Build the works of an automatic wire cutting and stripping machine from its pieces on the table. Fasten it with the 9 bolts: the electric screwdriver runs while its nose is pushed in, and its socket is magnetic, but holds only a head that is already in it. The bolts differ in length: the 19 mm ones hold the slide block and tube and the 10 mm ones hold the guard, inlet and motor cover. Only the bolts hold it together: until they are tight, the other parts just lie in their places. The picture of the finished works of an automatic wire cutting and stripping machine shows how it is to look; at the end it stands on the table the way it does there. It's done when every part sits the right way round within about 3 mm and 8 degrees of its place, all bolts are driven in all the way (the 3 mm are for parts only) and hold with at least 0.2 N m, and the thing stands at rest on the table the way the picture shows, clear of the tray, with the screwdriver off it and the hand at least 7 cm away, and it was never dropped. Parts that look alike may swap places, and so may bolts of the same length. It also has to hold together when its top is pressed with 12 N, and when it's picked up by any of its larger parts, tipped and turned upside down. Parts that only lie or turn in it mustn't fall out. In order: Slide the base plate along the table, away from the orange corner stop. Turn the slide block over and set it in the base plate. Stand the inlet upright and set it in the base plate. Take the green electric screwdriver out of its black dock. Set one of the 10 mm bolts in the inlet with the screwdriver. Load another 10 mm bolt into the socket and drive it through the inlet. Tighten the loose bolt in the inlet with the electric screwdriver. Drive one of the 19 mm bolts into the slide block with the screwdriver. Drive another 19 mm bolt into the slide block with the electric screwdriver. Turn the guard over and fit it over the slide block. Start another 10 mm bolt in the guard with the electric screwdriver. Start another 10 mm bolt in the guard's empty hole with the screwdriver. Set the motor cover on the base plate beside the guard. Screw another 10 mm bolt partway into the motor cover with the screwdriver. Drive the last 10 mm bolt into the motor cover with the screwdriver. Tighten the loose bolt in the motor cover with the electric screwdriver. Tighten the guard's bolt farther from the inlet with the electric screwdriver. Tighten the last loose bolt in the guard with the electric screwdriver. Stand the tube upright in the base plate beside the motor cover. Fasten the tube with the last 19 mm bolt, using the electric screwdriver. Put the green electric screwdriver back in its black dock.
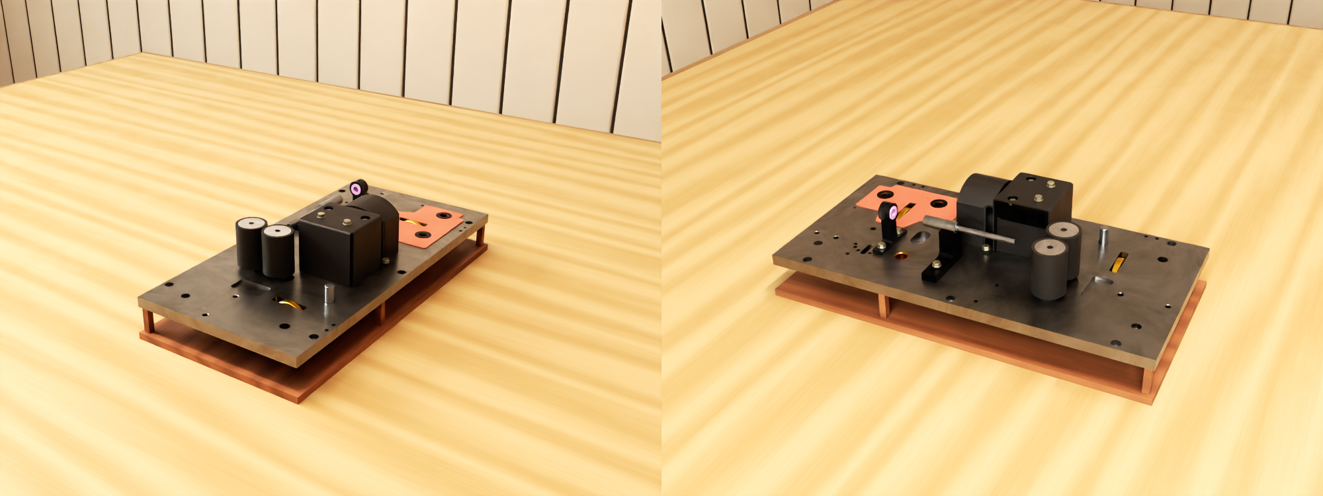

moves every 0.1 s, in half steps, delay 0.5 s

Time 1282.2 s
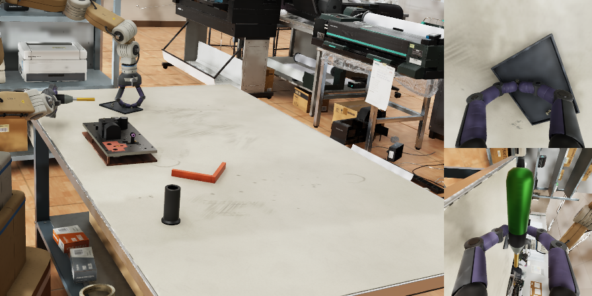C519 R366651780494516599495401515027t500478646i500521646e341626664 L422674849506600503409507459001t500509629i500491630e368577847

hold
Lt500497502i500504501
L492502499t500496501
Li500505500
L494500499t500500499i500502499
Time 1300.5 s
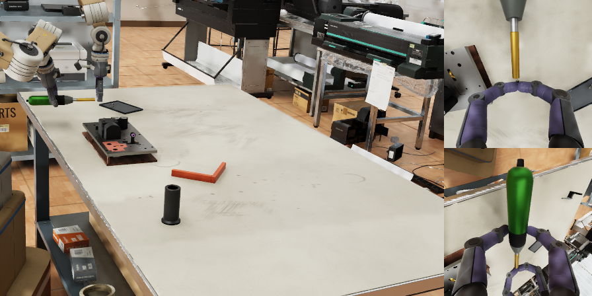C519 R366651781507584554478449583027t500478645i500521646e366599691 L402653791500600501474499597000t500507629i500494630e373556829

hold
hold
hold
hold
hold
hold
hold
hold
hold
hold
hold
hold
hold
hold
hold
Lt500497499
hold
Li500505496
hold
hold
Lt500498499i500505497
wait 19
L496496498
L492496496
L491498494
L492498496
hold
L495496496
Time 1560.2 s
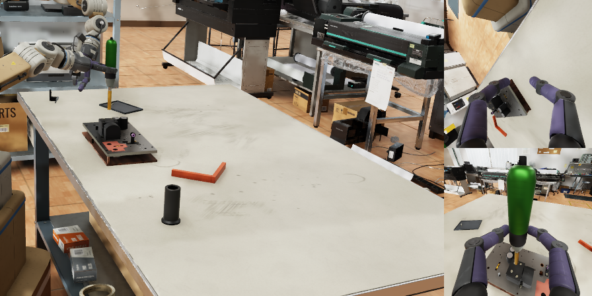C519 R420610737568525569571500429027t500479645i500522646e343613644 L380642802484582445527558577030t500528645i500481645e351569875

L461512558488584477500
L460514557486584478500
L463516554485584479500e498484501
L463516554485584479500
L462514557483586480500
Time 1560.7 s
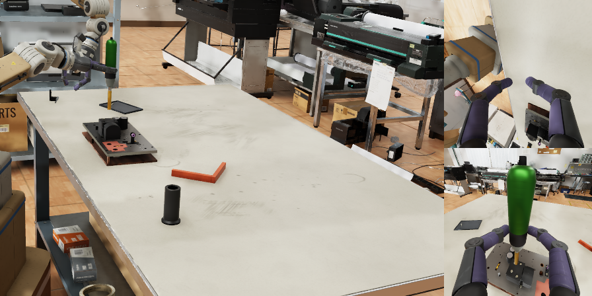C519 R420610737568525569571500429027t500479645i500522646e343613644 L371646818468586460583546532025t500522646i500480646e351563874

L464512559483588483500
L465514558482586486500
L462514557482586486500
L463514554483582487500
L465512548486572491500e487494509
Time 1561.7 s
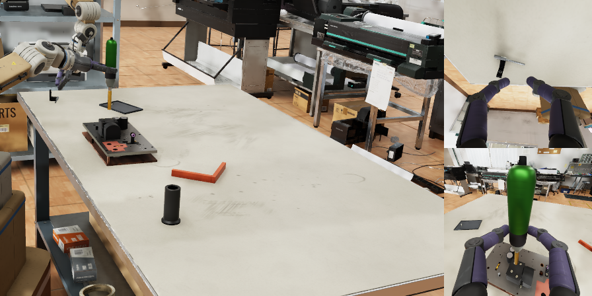C519 R420610737568525569571500429027t500479645i500522646e344613644 L352655848460591490537506407029t500523646i500478647e344559880

hold
hold
hold
hold
hold
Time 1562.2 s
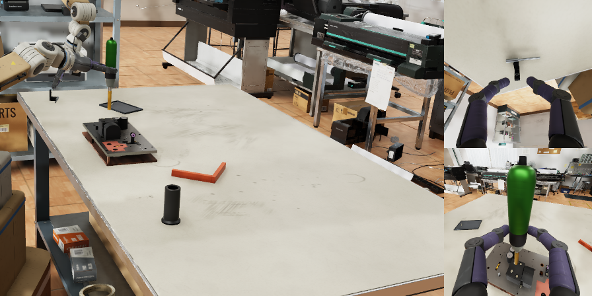C519 R420610737568525569571500429027t500479645i500522646e343612644 L348656855461592497506499400029t500523646i500478647e341558882

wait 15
Ri500459477
hold
hold
hold
hold
hold
hold
hold
L497500500
L496506501500498500500
L496514501500496500500
L493522500500494500500
L490530500500492500500e498530504
L488534501500492500500
L490534500500492497500
L492524499
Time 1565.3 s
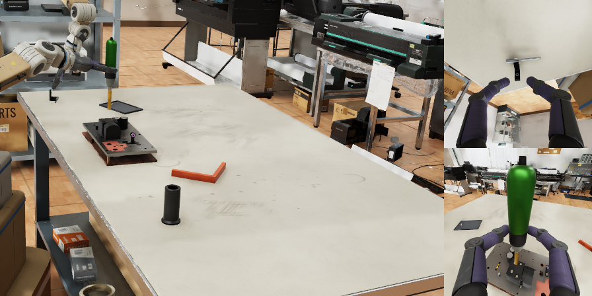C519 R420610737568525569571500429027t500479645i500522646e343612644 L347657855461592497506500400029t500523646i500478647e341559882

L492518499
L494510499500500500500e502516499
L494506499
hold
hold
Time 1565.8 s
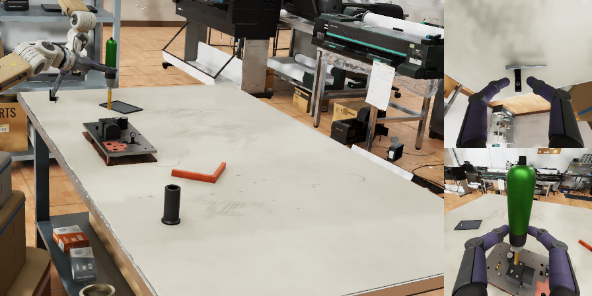C519 R420610737568525569571500429027t500479645i500522646e344613644 L346665855461592495513500401029t500523646i500478647e341565882

hold
hold
hold
hold
L499500498
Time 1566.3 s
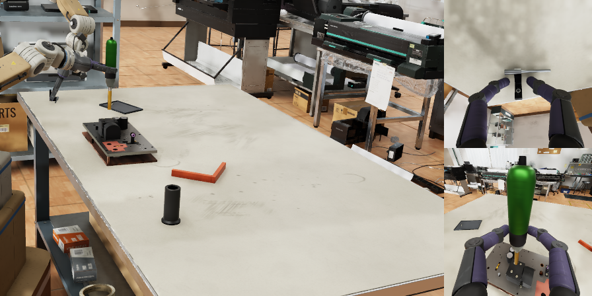C519 R420610737568525569571500429027t500478645i500522646e343613644 L345669855461592495513500401029t500523646i500478647e340568883

L499502498
L497498500
Lt500494500i500505500
hold
Lt500497500i500502500
Lt500495498i500508497
Lt500490496i500514495
Lt500485494i500521491
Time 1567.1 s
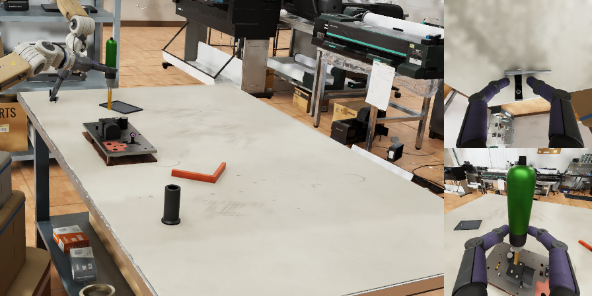C519 R420610737568525569571500429027t500479645i500522646e343613644 L345669855462592495513500401029t500523646i500478647e340568883

Lt500486494i500520491
Lt500487494i500519491
Li500519492
Lt500486494
Li500519491
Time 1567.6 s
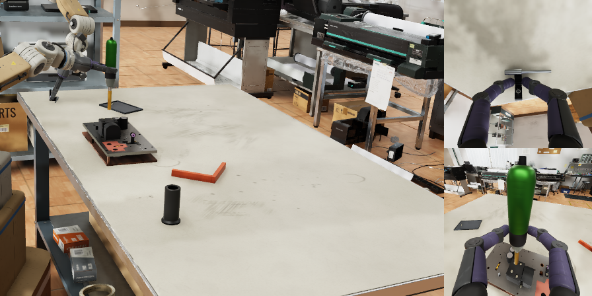C519 R420610737568525569571500429027t500479645i500522646e343613644 L345669855462592495513500401008t500513644i500488644e340568883

hold
hold
hold
hold
hold
hold
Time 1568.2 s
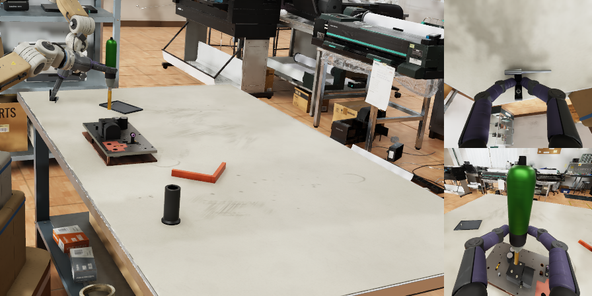C519 R420610737568525569571500429027t500479645i500522646e343613644 L345669855462592495513500401006t500512644i500489644e340568883

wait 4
Le474554509
hold
hold
hold
L500496497
hold
hold
hold
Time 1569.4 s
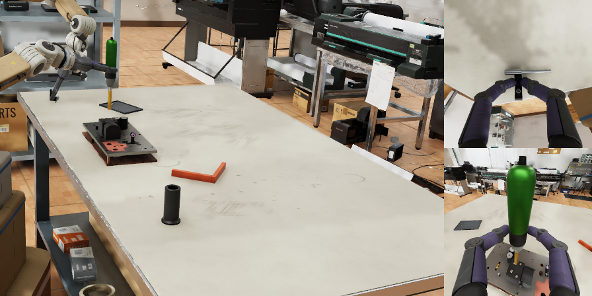C519 R420610737568525569571500429027t500479645i500522646e343612644 L345669855462592494513499401006t500512644i500489644e337573884

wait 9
L497492500
L499484498500498500500
L498472494498496501500e504480502
L498458487497490502500
L500440473495480506500e504464502
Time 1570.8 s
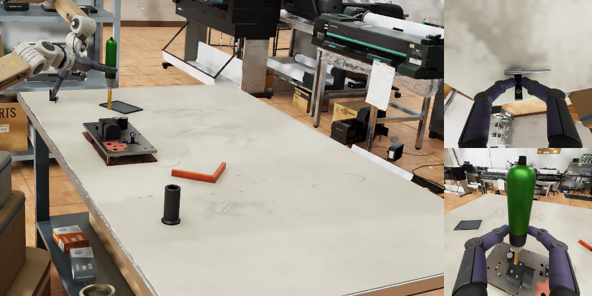C519 R420610737568525569571500429027t500478645i500522646e343612644 L345669855462592495513500401006t500512644i500489644e336574884

L503430456491470511500e506458498
L502428439487458519500e512458493
L500430426482450526500
L500428418480444534500e511478492
Re501498502 L498436420479446540500
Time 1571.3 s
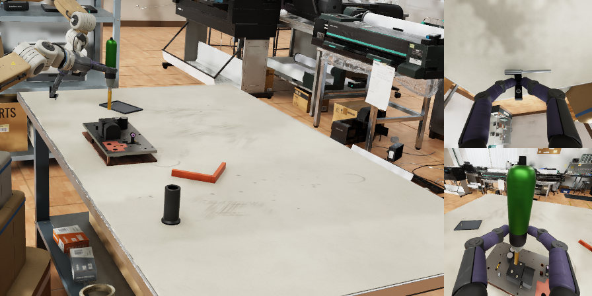C519 R420610737568525569571501429027t500478645i500522646e343613644 L345664854461592492516499401006t500512644i500489644e336571885

L501440420479446545500e514500492
Re507506500 L499448427479450550500
L502444434482452553500i500520490
L499446441484454556500
L505440446484456559500
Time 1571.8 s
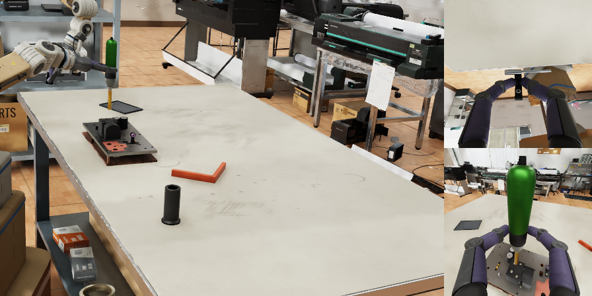C519 R420610737568525569571500429027t500478645i500522646e343612644 L345647838454582466552494415006t500512644i500489644e336563885

L511444455484460559500
L513448461483462562500
L512452466485462561500
L514458472484464563500
L517462480486466565500
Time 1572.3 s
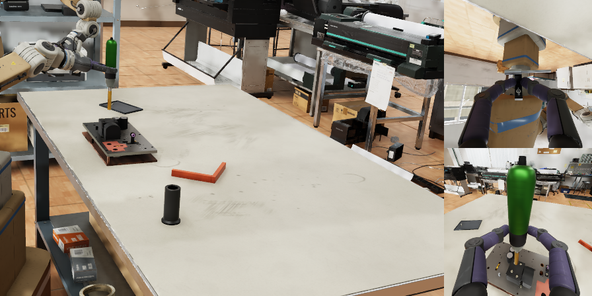C519 R420610737568525569571500429027t500478645i500522646e343612644 L346632819447552433583514445006t500512644i500490644e337566885

L521470487486468565500
L522474493486468565500
L527480500487468564500
L529484506487468567500
L531494512486468565500
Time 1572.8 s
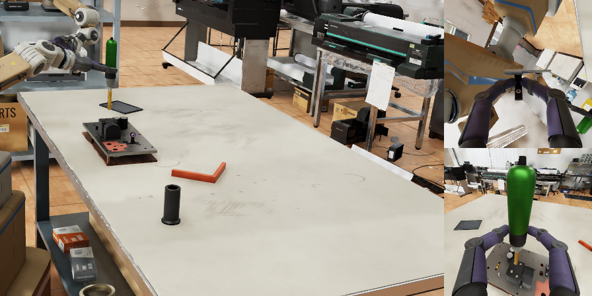C519 R420610737568525569571500429027t500478645i500522646e343612644 L350618809455514412579553469006t500512644i500490644e332574887

L529500516484468566500
L530506520482468567500
L530510525483468565500e453526497
L531518532483466565500
L532524536480466567500
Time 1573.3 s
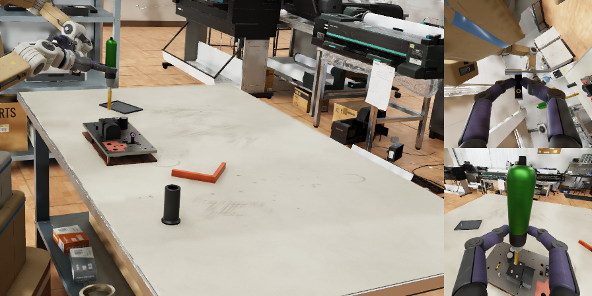C519 R420610737568525569571500429027t500478645i500522646e343612644 L357611808481484403544587477006t500512644i500490644e317584890

L527530540477466564500
L521534542478466561500
L517540547476466562500
L512544551476464562500
L510552555475462560500
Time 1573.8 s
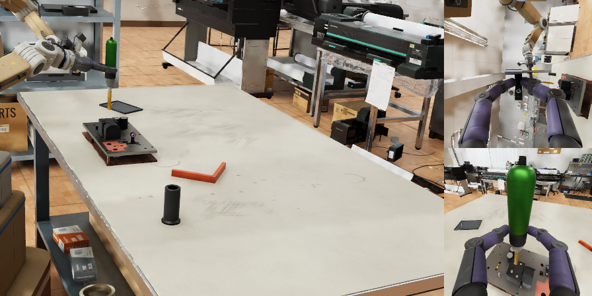C519 R420610737568525569571500429027t500478645i500522646e343612644 L366613814520471406497595470005t500512644i500490644e305590890

L507556557475460558500
L500562562472458557500
L493560565473458554500
L484562566475456553500e477490499
L478564571473454552500
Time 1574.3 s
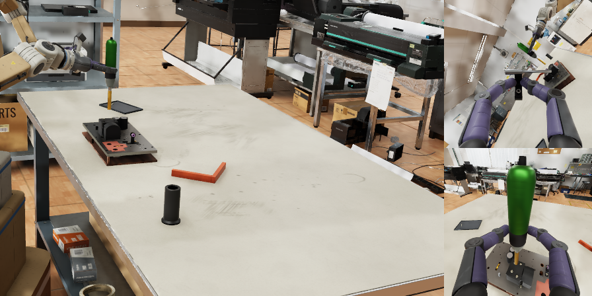C519 R420610737568525569571500429027t500478645i500522646e343612644 L373623826560477423460574446005t500512644i500490644e294592889

L472568570474452546500
L468570568475452543500
L466574562479454540500
L466572552482460533500
L468564538486466525500
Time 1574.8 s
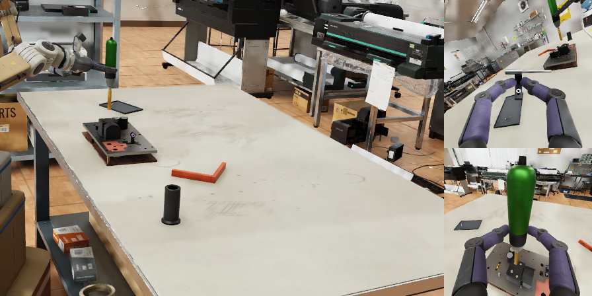C519 R420610737568525569571500429027t500478645i500522646e343612644 L373639843588499453456535418005t500512644i500490644e287590888

L477550522491476519500
L488534511
L495520504498496504500
L497508500501498502500
hold
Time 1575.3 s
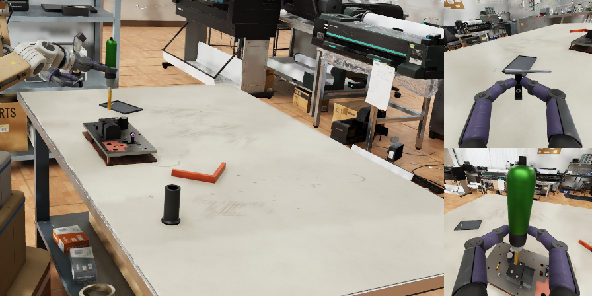C519 R420610737568525569571500429027t500478645i500522646e343612644 L366658860596526486484504401005t500512644i500490644e280591886

hold
L499498498500500500500
hold
hold
hold
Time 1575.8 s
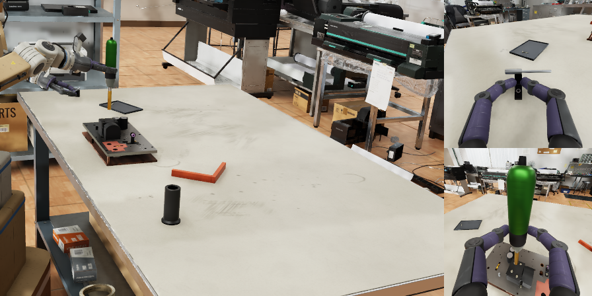C519 R420610737568525569571500429027t500478645i500522646e343612644 L364667864594533495495499400005t500512644i500490644e277595883

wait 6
L498498497
L498500497
L498502497500498500500
L498504497
L496506495500496500500
L496508495
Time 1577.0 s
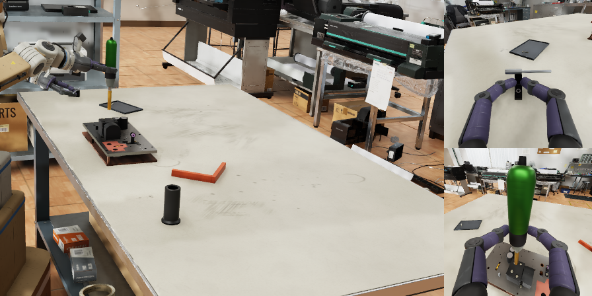C519 R420610737568525569571500429027t500478645i500522646e343612644 L364667864594534495495499400005t500512644i500490644e277596883

L498508497
L499504498
L499502498
L497500500500498500500
L498500501
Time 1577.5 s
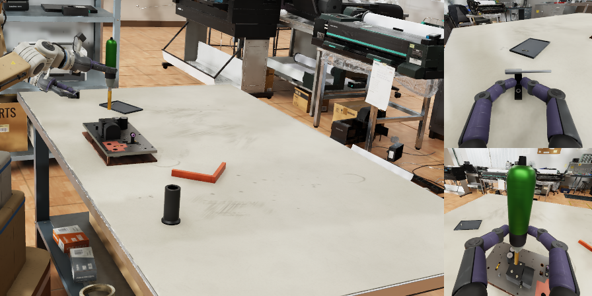C519 R420610737568525569571500429027t500478645i500522646e343612644 L363669863594534497497499400005t500512644i500490644e276597882

L498500501
hold
L499496498
hold
hold
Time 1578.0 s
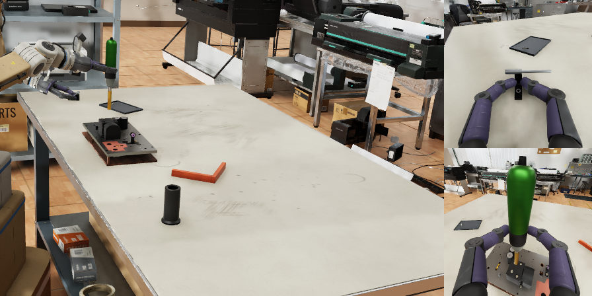C519 R420610737568525569571500429027t500478645i500522646e343612644 L363671863594534498498499400005t500512644i500490644e275599880

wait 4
Lt500488495i500517492
L497498500t500495498i500508497
Lt500501500i500499500
Lt500502500i500497500
Lt500504500i500496500
Lt500507500i500492501
L499496498t500508501i500492502
Lt500505501
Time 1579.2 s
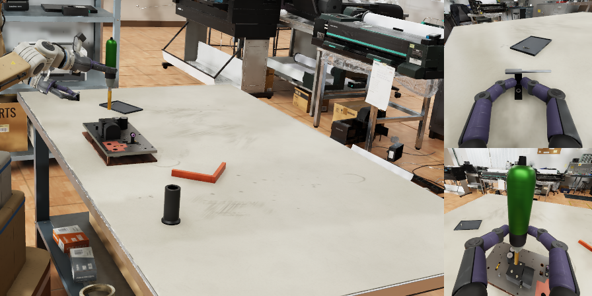C519 R420610737568525569571500429027t500478645i500522646e343612644 L363671863594534498498499400006t500513645i500490645e275600880

Li500496501
hold
hold
Li500499500
hold
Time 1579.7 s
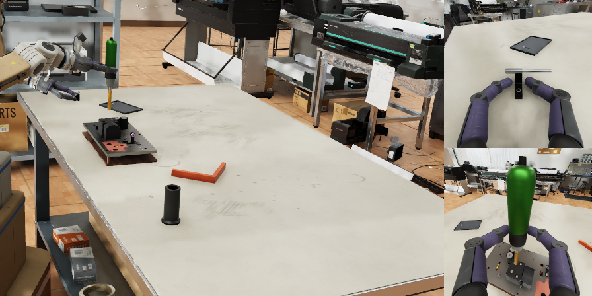C519 R420610737568525569571500429027t500478645i500522646e343612644 L363671863594534498498499400023t500521645i500481646e275600880

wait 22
L494494499
L492488499
L482476499
L467462499
L464460502
L471466501
L483476500
hold
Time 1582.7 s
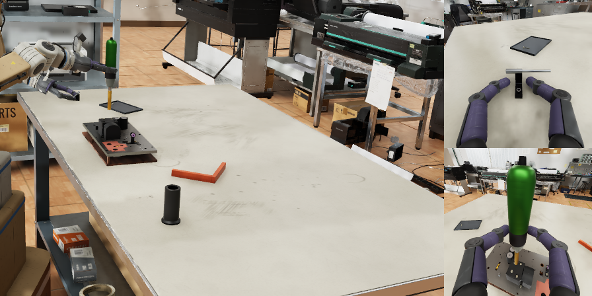C519 R420610737568525569571500429027t500478645i500522646e343612644 L363670863594534498498499400027t500522646i500478646e275599880

hold
hold
hold
hold
Lt500505502i500496502
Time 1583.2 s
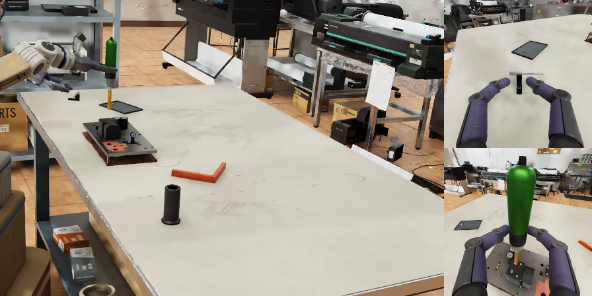C519 R420610737568525569571500429027t500478645i500522646e343612644 L356662864594534498498499400027t500522646i500478646e274590884

Lt500519505i500481504
Lt500533504i500463503
Lt500544499i500457500
Li500464496
Lt500519496
Lt500509497
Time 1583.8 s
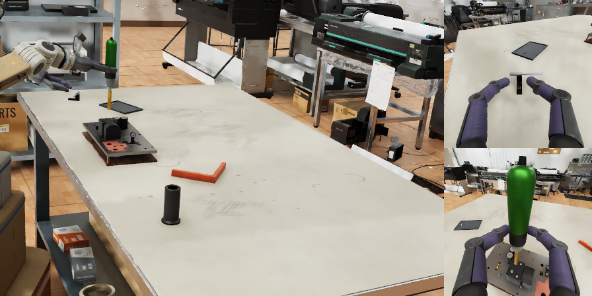C519 R420610737568525569571500429027t500478645i500522646e343612644 L356662864594534498498499400032t500525647i500476647e274591884

hold
Lt500502499
hold
Lt500499500
hold
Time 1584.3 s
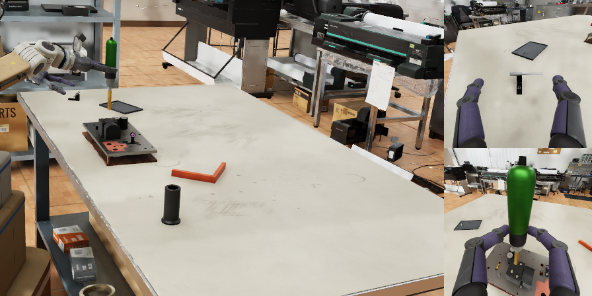C519 R420610737568525569571500429027t500478645i500522646e343612644 L356662864594534498498499400126t500572647i500428647e274591884

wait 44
L497496500498502501500t500495500i500506500
L498494501496506508500t500488500i500512500
L501492502492510516500t500488500e555456534
L507490502486522528500t500490499i500510499e611422550
L512488503482534536500t500493500i500511500
L516486505486546538500t500495500i500511500e659392525
L516486505490556534500t500495500i500512500e620408504
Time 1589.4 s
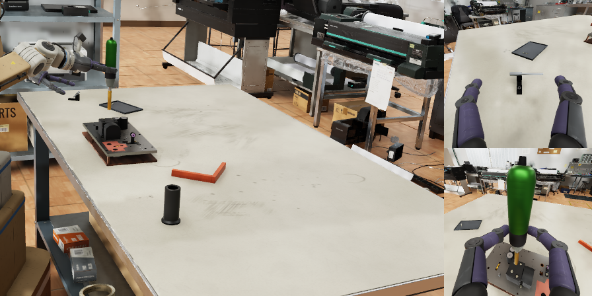C519 R420610737568525569571500429027t500478645i500522646e343612644 L356662864594534497498499400126t500573646i500427647e274590884

Re503502500 L516482508503564525500t500494500i500511498e577420493
L515480511519570516500t500493500i500511494
L515480511537570503500t500492500i500512488
L514482502550568493500t500492499i500513486
L512484499559564486500t500492496i500511490
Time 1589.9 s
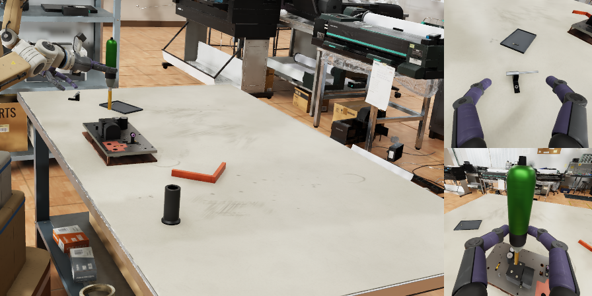C519 R420610737568525569571500429027t500478645i500522646e343612644 L358661864579554471476484404095t500558646i500446647e302570894

L509484496565558484500t500492492i500511494
L508486497571554488500t500491490i500510498
L505488496575550490500t500488488i500506499e559436445
L505488496570544491500t500490491i500504500e528448460
L504490495560536494500t500492495e502464479
